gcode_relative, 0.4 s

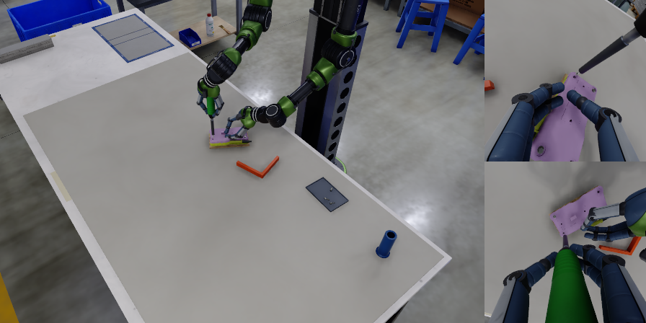R 576 -8 956, -2 2 -100, -57 82 3, 14, tips 0 -16 145, 12 15 146, -12 16 146. L 526 39 842, 62 -37 -69, -15 -92 36, 4, tips 0 11 146, 12 -10 147, -12 -10 146. Base. Camera 1246 1074 1995, -42 -55 -73, -79 61 0

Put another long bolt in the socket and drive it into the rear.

T1 G91 G1 X-0.4 Y-1.0 Z-4.7 A-0.2 B-0.2 C0.0 S0.0
T2 G91 G1 X3.5 Y-8.9 Z0.6 A0.3 B0.7 C-1.1 S3.7
